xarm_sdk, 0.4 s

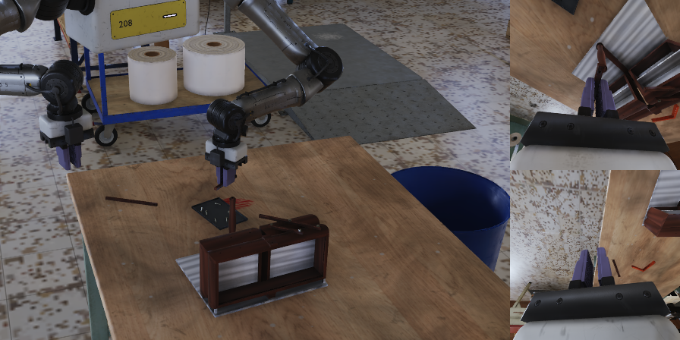R 369 -350 419, 0 0 -100, 0 100 0, 12. L 306 84 220, -1 1 -100, 94 34 0, 7. Base. Camera 1778 -906 1174, -71 52 -46, 58 81 2
right.set_servo_cartesian([369.4, -349.6, 419.3, 180.0, 0.3, 179.9])
right.set_gripper_position(107)
left.set_servo_cartesian([305.7, 84.3, 219.7, -179.7, -0.7, 110.1])
left.set_gripper_position(65)
base.move(0.0, 0.0, 0.0)

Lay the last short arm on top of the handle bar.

right.set_servo_cartesian([369.5, -349.7, 419.3, 179.9, 0.2, 179.9])
left.set_servo_cartesian([393.2, 52.5, 213.7, -180.0, -0.2, 117.8])
left.set_gripper_position(1)
base.move(0.1, 0.2, 0.0)
